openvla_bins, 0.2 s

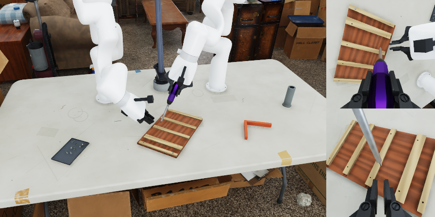R -68 46 1291, 67 55 50, -5 71 -70, 10. L 51 -84 1217, -34 81 48, -93 -36 -6, 27. Camera 861, 0 -83 -56

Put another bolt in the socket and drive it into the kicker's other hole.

110 128 121 164 162 173 29 97 140 111 137 124 103 4
